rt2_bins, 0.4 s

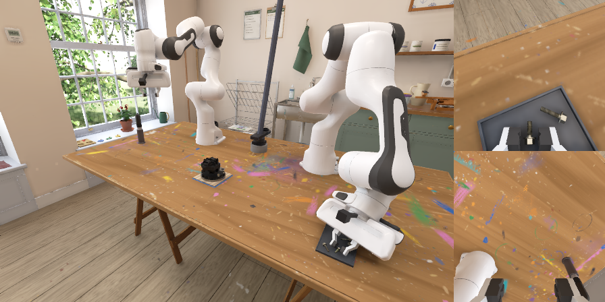R 432 -397 1111, 0 0 -100, 58 -82 0, 47. L 574 533 779, 64 -29 -71, -41 -91 0, 16. Camera 1137 532 1252, -77 -52 -37, -56 83 0

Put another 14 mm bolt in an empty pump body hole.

0 128 128 128 128 128 128 106 128 128 135 128 128 128 255
